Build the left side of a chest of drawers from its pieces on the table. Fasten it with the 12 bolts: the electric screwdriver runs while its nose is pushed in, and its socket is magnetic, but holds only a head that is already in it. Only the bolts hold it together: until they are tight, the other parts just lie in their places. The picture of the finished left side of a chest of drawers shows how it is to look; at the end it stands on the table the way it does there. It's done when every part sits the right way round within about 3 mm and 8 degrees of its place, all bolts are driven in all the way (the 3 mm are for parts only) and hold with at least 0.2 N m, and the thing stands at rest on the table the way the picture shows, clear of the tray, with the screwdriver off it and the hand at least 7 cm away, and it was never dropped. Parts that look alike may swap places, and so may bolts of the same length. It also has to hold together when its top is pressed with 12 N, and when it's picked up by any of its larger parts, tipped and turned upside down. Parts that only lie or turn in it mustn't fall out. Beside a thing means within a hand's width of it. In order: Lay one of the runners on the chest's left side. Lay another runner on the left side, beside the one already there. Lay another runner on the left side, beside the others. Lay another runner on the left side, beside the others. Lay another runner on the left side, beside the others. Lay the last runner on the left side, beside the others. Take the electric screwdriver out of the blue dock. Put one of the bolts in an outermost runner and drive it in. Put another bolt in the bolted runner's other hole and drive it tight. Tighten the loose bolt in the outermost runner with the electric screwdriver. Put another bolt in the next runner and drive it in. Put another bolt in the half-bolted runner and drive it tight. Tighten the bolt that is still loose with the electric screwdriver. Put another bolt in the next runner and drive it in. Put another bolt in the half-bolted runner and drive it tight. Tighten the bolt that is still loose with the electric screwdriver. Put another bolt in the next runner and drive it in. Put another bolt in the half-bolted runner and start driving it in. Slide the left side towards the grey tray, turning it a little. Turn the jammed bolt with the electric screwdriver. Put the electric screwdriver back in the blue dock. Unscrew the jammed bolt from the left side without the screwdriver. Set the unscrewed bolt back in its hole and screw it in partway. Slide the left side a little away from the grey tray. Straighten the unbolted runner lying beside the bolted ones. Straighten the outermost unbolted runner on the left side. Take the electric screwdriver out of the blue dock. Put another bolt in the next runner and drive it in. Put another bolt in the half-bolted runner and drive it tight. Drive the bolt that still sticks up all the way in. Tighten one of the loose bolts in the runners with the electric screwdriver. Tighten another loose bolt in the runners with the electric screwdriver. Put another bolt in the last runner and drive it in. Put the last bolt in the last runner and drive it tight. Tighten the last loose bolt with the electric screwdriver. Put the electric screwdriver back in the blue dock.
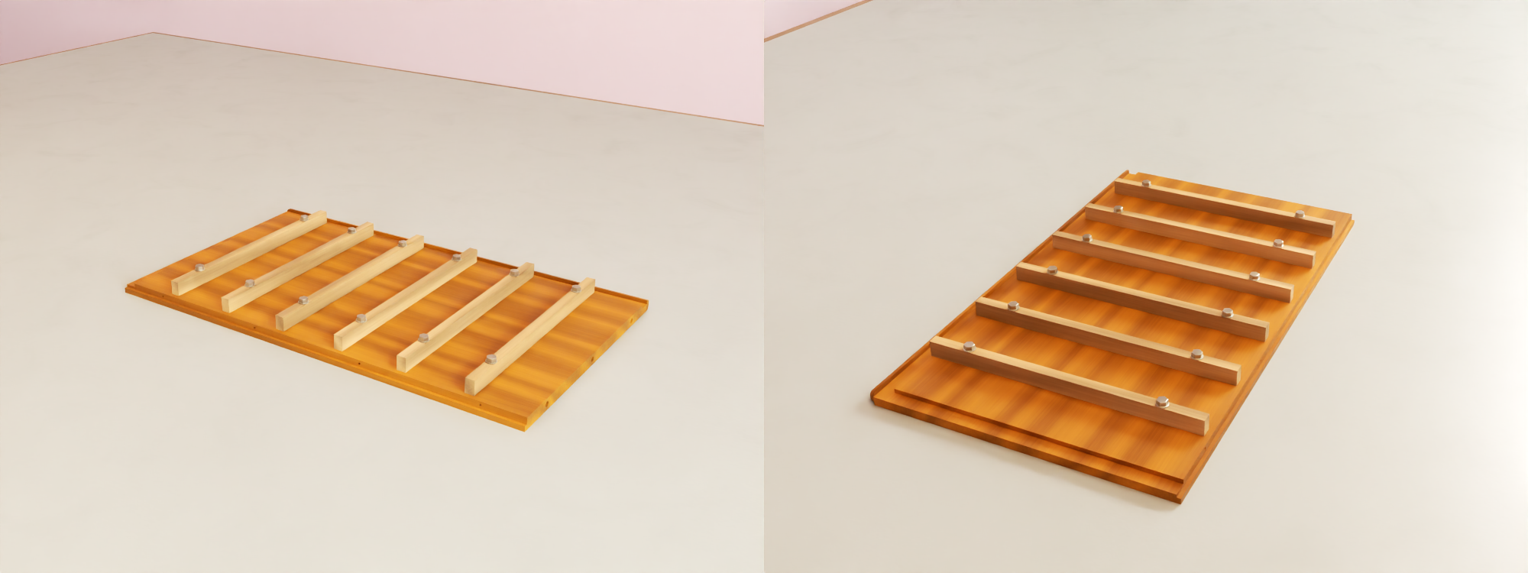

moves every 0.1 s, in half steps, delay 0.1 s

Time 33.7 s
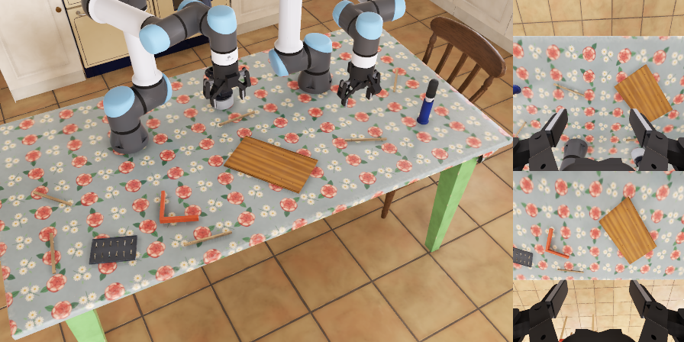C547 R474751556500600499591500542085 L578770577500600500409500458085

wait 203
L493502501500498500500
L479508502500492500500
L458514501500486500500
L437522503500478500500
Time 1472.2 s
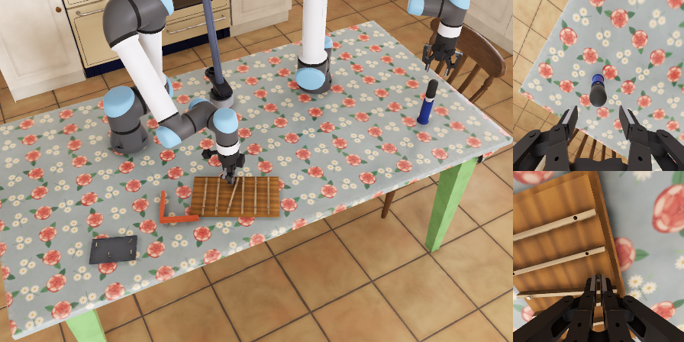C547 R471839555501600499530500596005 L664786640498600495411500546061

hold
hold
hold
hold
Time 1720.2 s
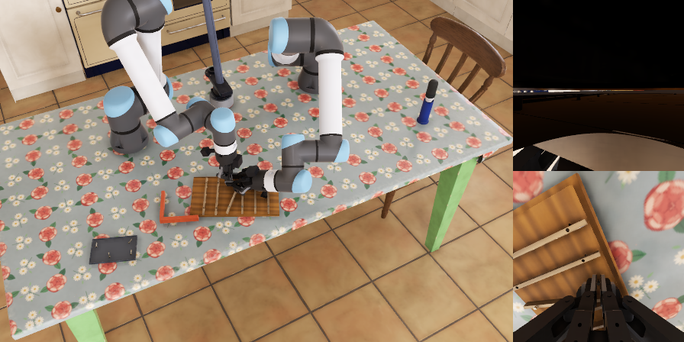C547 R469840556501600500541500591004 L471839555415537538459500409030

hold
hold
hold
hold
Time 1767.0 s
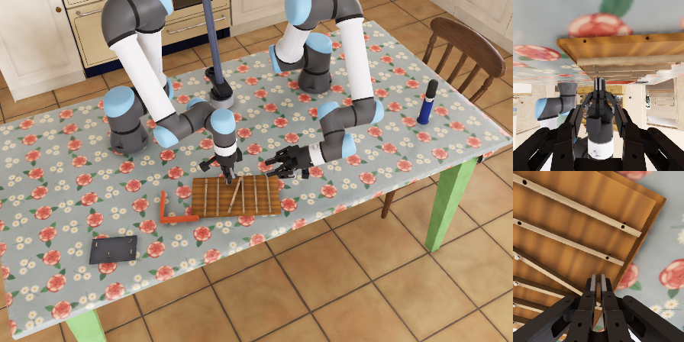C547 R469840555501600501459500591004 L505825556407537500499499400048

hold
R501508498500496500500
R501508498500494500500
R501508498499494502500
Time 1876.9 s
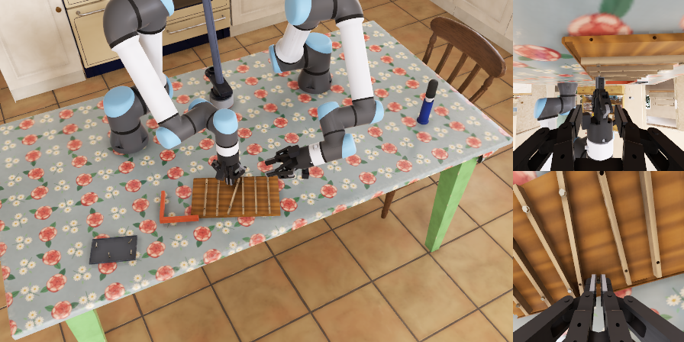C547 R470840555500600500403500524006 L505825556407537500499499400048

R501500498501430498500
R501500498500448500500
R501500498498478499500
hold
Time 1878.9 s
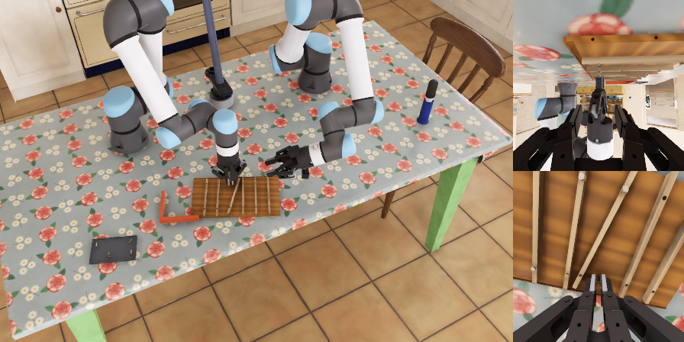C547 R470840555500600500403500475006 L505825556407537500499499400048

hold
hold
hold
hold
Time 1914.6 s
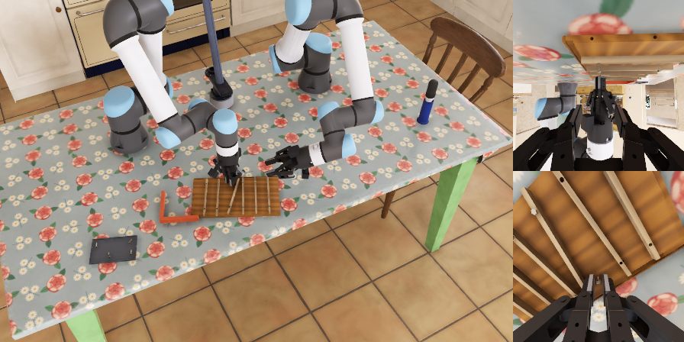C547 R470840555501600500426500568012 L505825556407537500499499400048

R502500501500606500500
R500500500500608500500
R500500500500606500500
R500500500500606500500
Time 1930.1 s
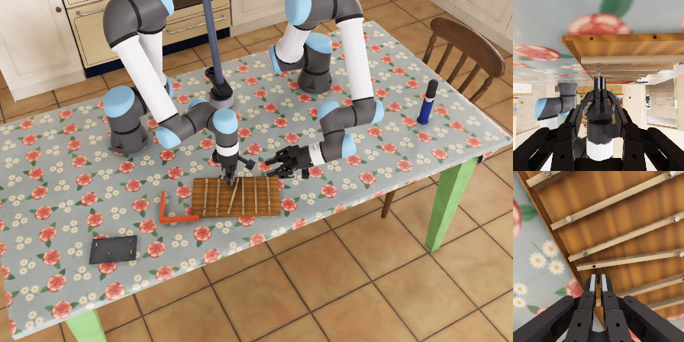C547 R471840555500600499465500406006 L505825556407537500499499400048

hold
hold
hold
hold
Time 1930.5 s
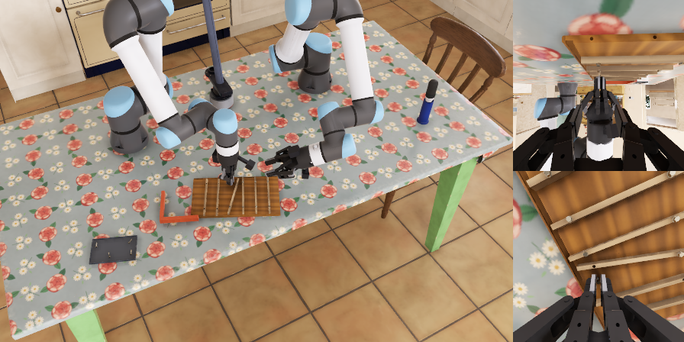C547 R471840555500600500465500406006 L505825556407537500499499400048

hold
hold
hold
hold
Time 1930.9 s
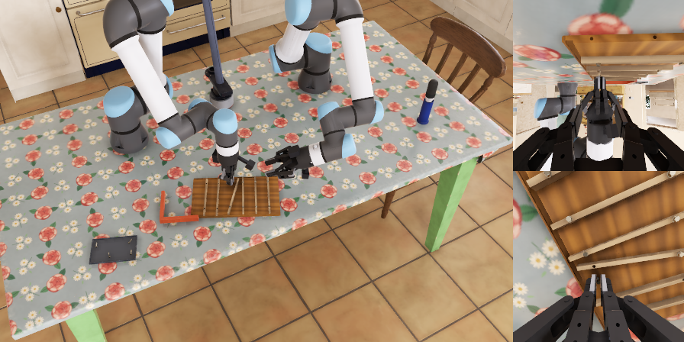C547 R471840555500600500465500406006 L505825556407537500499499400048

hold
R500500500500478500500
R500500500500438500500
R500500500500410500500
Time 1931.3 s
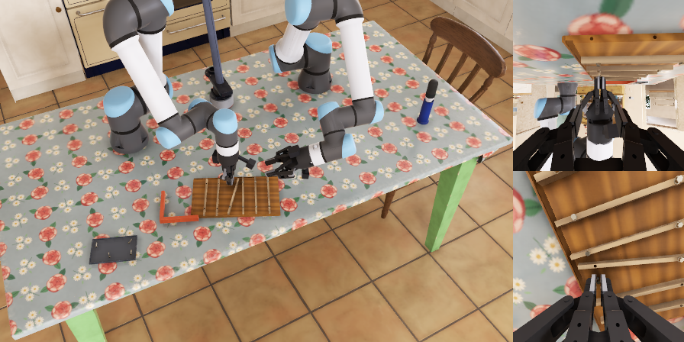C547 R471840555500600500478500402006 L505825556407537500499499400048

R500500500500400500500
R498500499500400500500
R498500499500402500500
R498500499500400500500
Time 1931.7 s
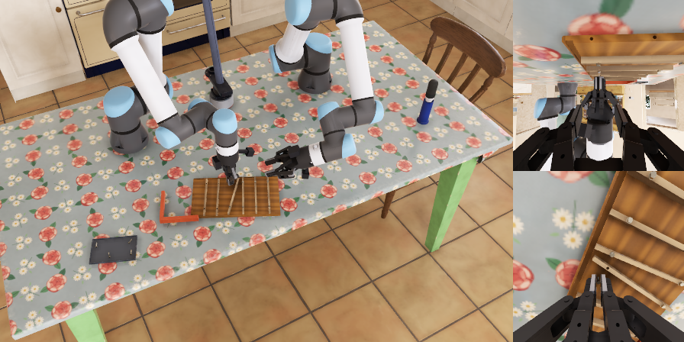C547 R471840555500600499550499414006 L505825556407537500499499400048

R500500500500400500500
R501500498500400500500
R501500498500402500500
R499500497498400499500
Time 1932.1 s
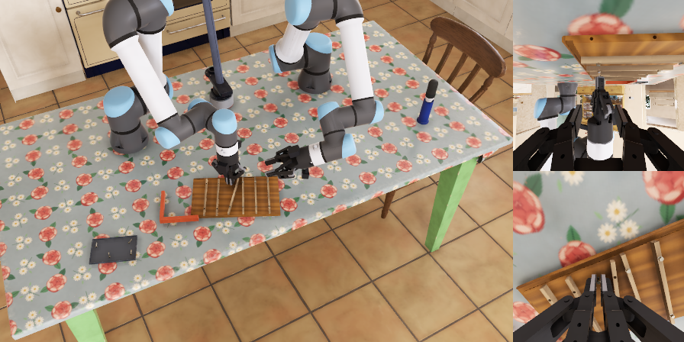C547 R471840555501600500596499472006 L505825556407537500499499400048

R499502497498400499500
R501502498498400499500
R501502498497402501500
R501502498497400501500
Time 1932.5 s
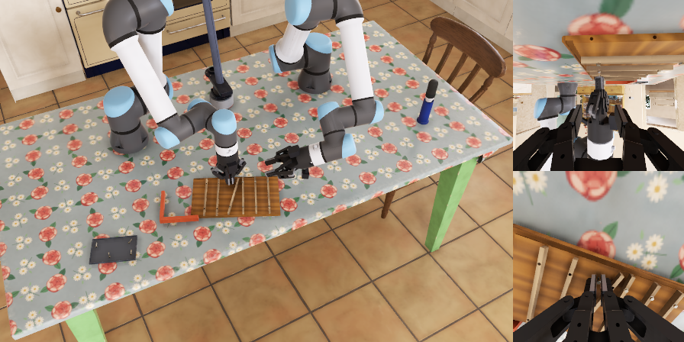C547 R470840555501600500589499546006 L505825556407537500499499400048

R501502498500400500500
R501502498500402500500
R501502498498402499500
R501502498498400499500
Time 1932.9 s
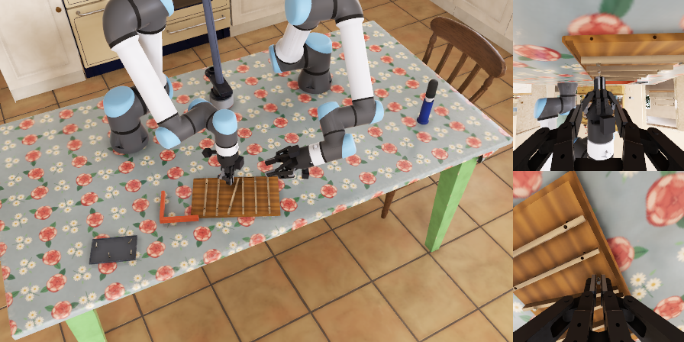C547 R470840555500600500533500594006 L505825556407537500499499400048

R501502498500400500500
R503502499500402500500
R503502499499400497500
R502502501499400497500
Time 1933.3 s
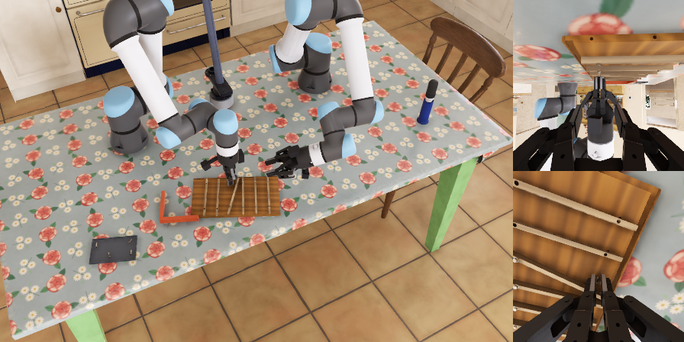C547 R470840555500600500459500591006 L505825556407537500499499400048

R502502501500400500500
R502502501500400500500
R502502501501400498500
R502502501501402498500
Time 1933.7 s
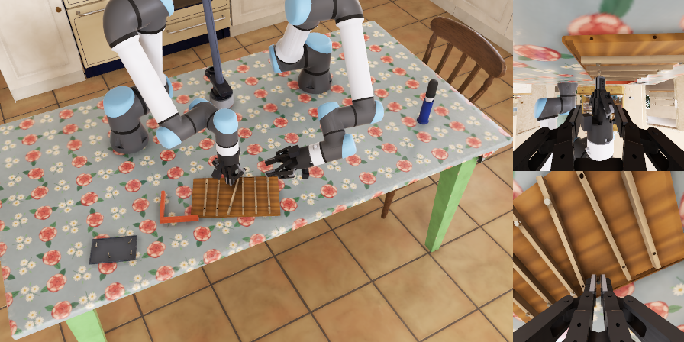C547 R470840555500600500407500537006 L505825556407537500499499400048

R502502501500402500500
R502502501500424500500
R500502500501464498500
R500502500501492498500
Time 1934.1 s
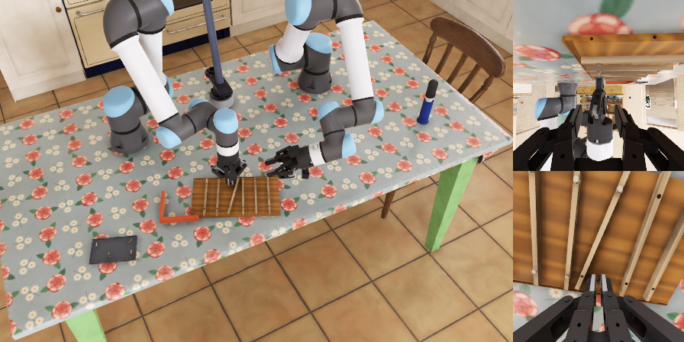C547 R470840555500600499403500476006 L505825556407537500499499400048

hold
hold
R500502500500500500500
R500502500500500500514
R500500500500500500506
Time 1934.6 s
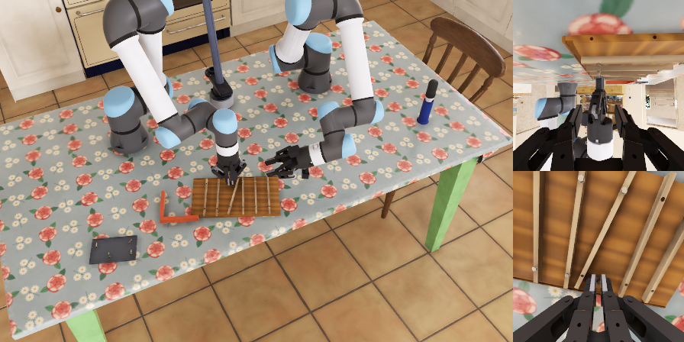C547 R470840555500600500403500475006 L505825556407537500499499400048

hold
hold
R500500500500512500500
R499500502500552500500
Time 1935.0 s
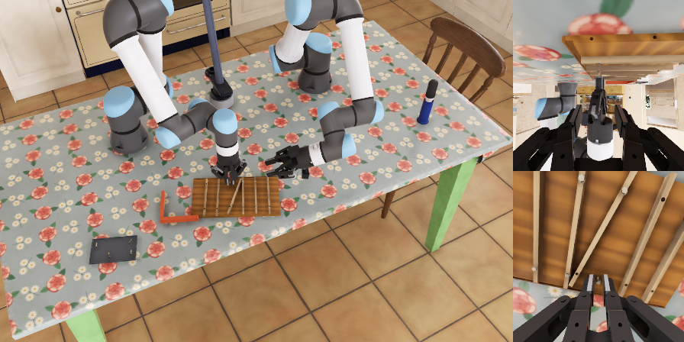C547 R470840555500600500403500474012 L505825556407537500499499400048

R499500502500588500500
R500498500500604500500
R500498500500608500500
R500500500500608500500
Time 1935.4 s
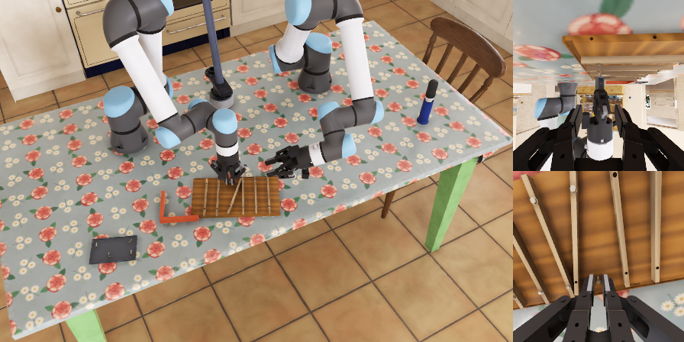C547 R470840555501600500405501530012 L505825556407537500499499400048

R500502500500606500500
R500500500500606500500
R500500500500608500500
R500500500500606500500
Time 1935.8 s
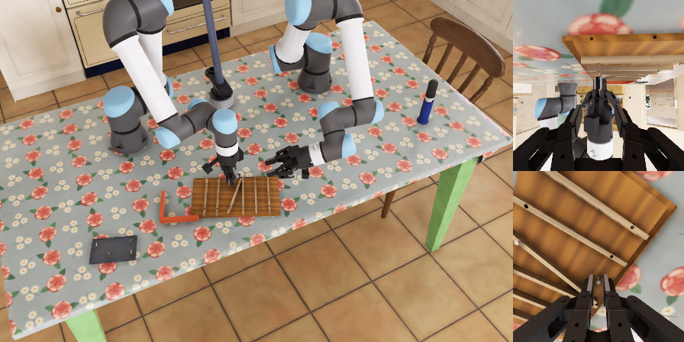C547 R470840555501600500457501590012 L505825556407537500499499400048

R500500500500606500500
R500500500500608500500
R500500500500606500500
R500500500500606500500
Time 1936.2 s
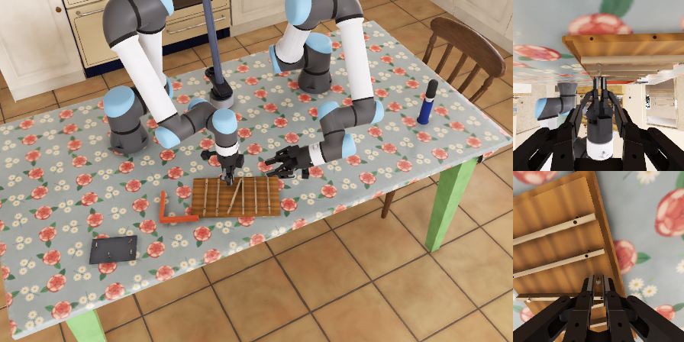C547 R470840555501600499537500593012 L505825556407537500499499400048

R500500500500606500500
R500500500500606500500
R500500500500608500500
R500500500501608498500
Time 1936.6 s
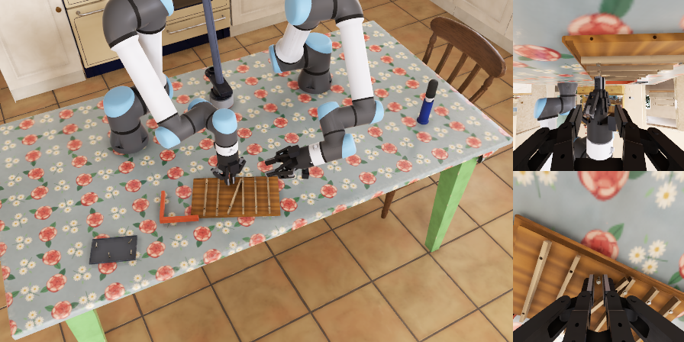C547 R470840555500600499593500537012 L505825556407537500499499400048

R500500500501606498500
R500500500500606500500
R500500500500608500500
R500500500500608500500
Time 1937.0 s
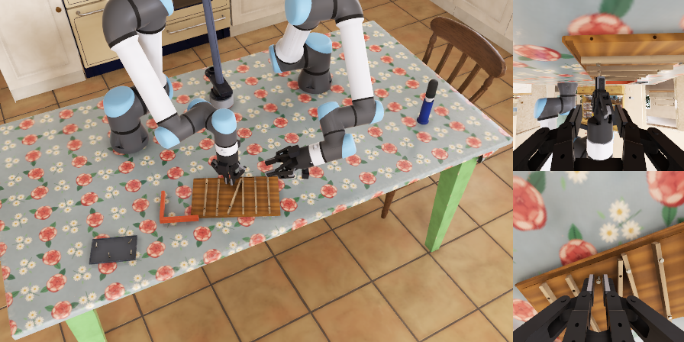C547 R470840555501600499590499457012 L505825556407537500499499400048

R500500500500606500500
R500500500500606500500
R500500500500608500500
R500500500500608500500
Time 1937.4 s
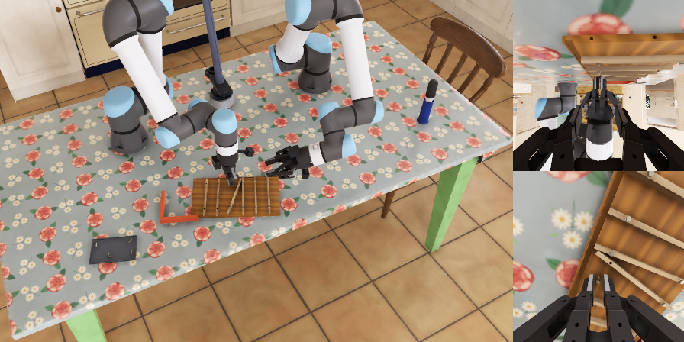C547 R470840555500600499531499405012 L505825556407537500499499400048

R500500500500596500500
R500500500500558500500
hold
R500500500500502500500
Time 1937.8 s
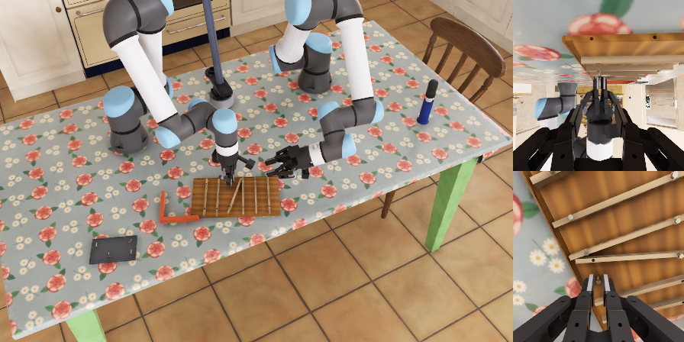C547 R470840555500600499466500406012 L505825556407537500499499400048

hold
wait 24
R500500500500500500488
hold
hold
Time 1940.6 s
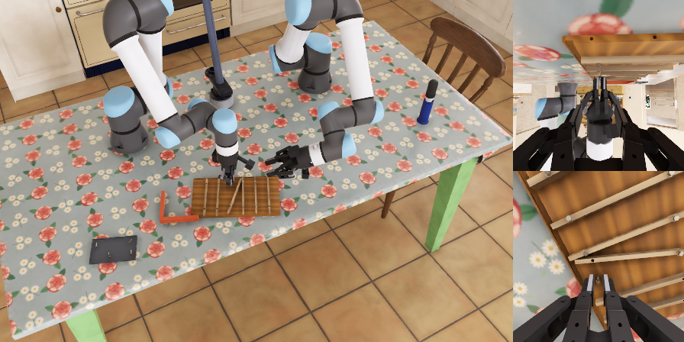C547 R470840555500600499465500406011 L505825556407537500499499400048

R500500500
hold
hold
hold
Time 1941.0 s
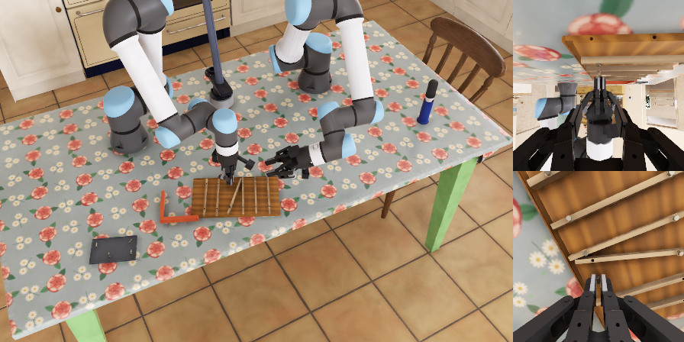C547 R470840555500600499465499406006 L505825556407537500499499400048

hold
hold
hold
hold
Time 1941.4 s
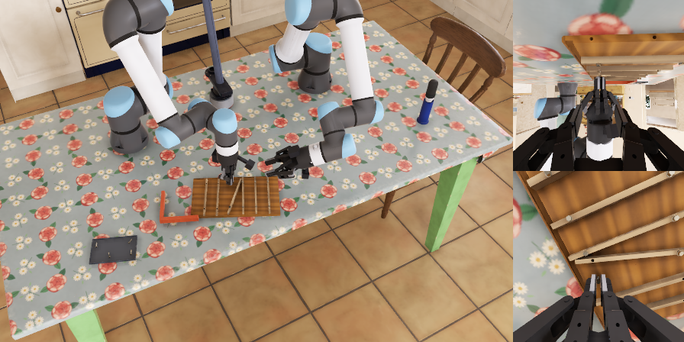C547 R470840555500600499465500406006 L505825556407537500499499400048

hold
R500500500500492500500
R500500500500458500500
R500500500500420500500
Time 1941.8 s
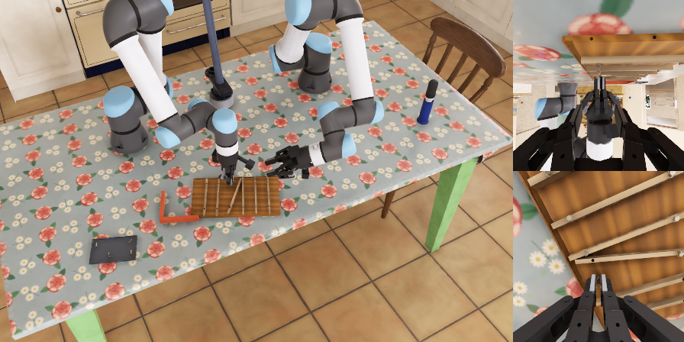C547 R470840555500600499467499406006 L505825556407537500499499400048

R500500500500404500500
R500500500500402500500
R500500500500400500500
R500500500500400500500
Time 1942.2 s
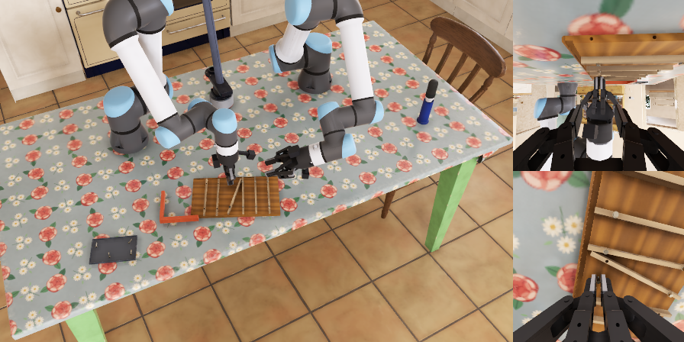C547 R470840555500600499533499406006 L505825556407537500499499400048

R500500500500400500500
R500500500500402500500
R500500500500400500500
R500500500500400500500
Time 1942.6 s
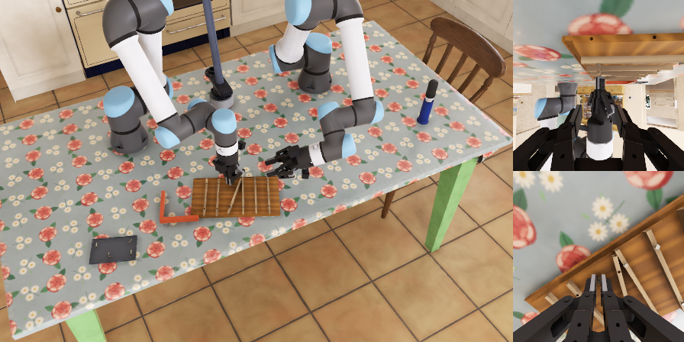C547 R470840555501600499589499454006 L505825556407537500499499400048

R500500500500400500500
R500500500500402500500
R500500500499402502500
R500500500499400502500
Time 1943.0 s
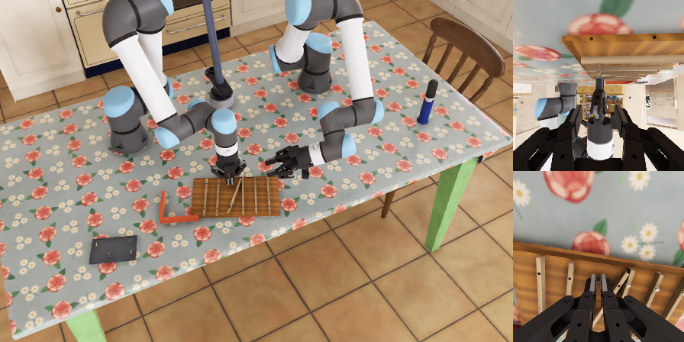C547 R471840555501600499596499528006 L505825556407537500499499400048

R500500500500400500500
R500500500500400500500
R500500500500402500500
R500500500500402500500
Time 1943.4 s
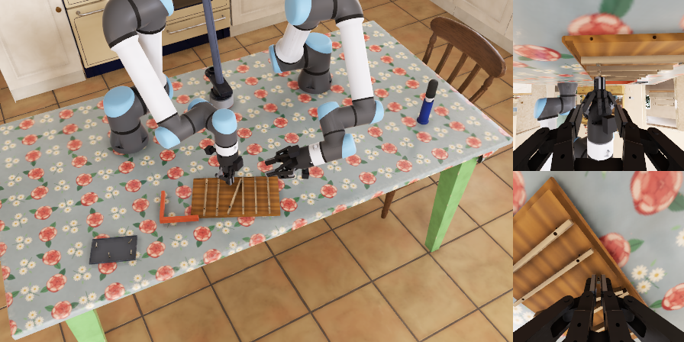C547 R471840555501600500550500587006 L505825556407537500499499400048

R500500500500400500500
R500500500500400500500
R500500500500400500500
R500500500500400500500
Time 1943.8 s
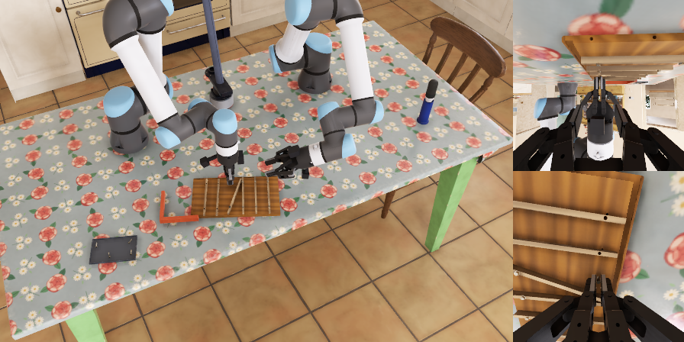C547 R470840555501600500477500597006 L505825556407537500499499400048

R500500500500400500500
R500502500500402500500
R500502500500400500500
R500502500500400500500
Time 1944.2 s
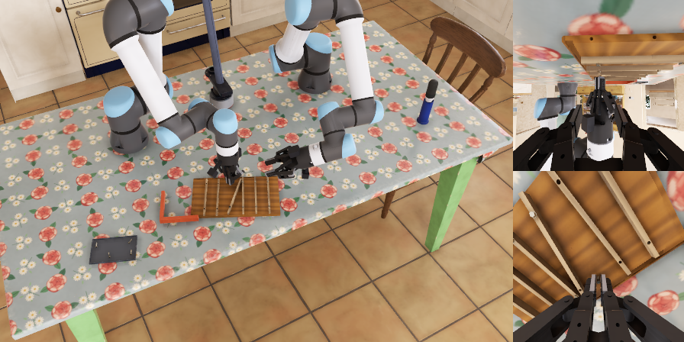C547 R470840555500600500416500554006 L505825556407537500499499400048

R500502500500402500500
R500502500501408498500
R500502500501442498500
hold
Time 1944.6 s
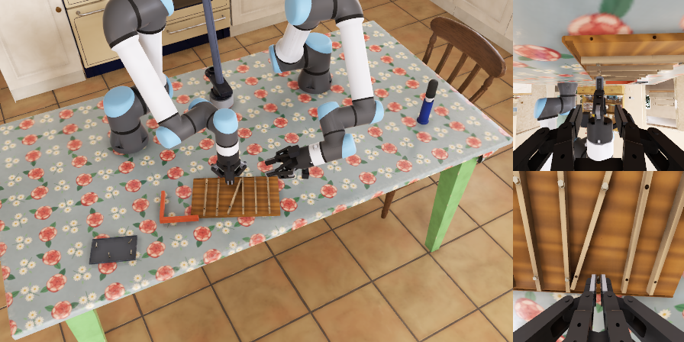C547 R470840555500600500401500484006 L505825556407537500499499400048

hold
hold
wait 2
R500500500500500500514
R500500500500500500506
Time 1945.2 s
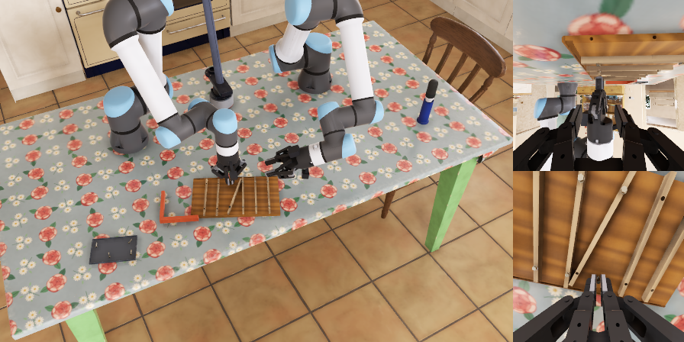C547 R470840555500600500403500475006 L505825556407537500499499400048

hold
hold
hold
hold
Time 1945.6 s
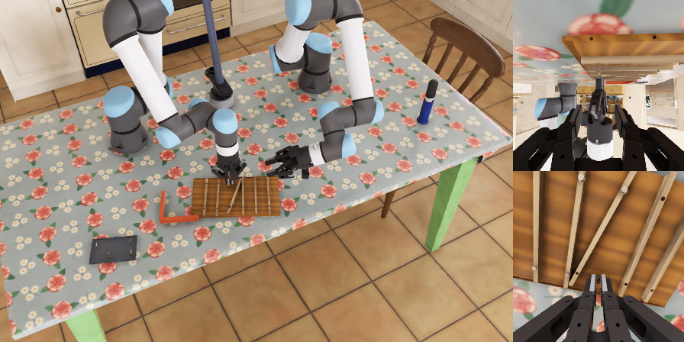C547 R470840555500600500403500475006 L505825556407537500499499400048

hold
hold
hold
hold
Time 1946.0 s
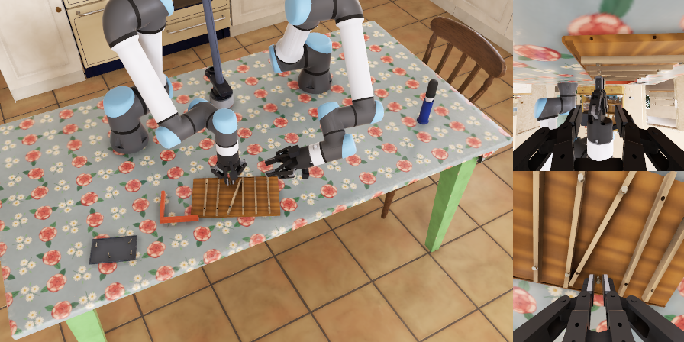C547 R470840555500600500403500475012 L505825556407537500499499400048

R500500500500522500500
R502500501500564500500
R502500501500594500500
R502500501500604500500
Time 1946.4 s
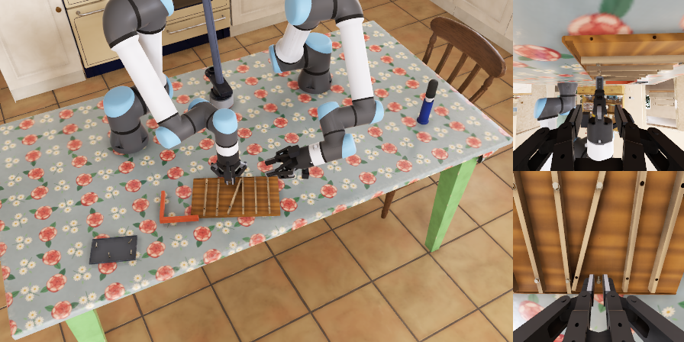C547 R471840555500600500400500507012 L505825556407537500499499400048

R500500500500608500500
R500500500500608500500
R500500500500606500500
R500500500500606500500
